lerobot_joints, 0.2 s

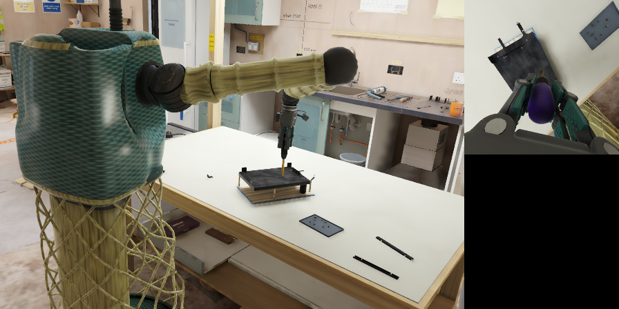R joints 134 72 32 120 95 69 -56, 584 -430 254, 0 3 -100, -99 -12 0, 32. Torso joints 756. Base. Camera -1014 -1028 800, 83 44 -34, 48 -87 4
{"j1.pos": 133.9, "j2.pos": 71.6, "j3.pos": 31.9, "j4.pos": 120.3, "j5.pos": 95.1, "j6.pos": 69.3, "j7.pos": -55.8, "grip.pos": 29, "t1.pos": 755.8, "forward.pos": 0.0, "left.pos": 0.0, "turn_left.pos": 0.0}

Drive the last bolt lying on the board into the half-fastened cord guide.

{"j1.pos": 133.9, "j2.pos": 71.6, "j3.pos": 31.9, "j4.pos": 120.2, "j5.pos": 95.3, "j6.pos": 69.4, "j7.pos": -55.7, "grip.pos": 0, "t1.pos": 755.9, "forward.pos": 0.0, "left.pos": 0.0, "turn_left.pos": 0.0}
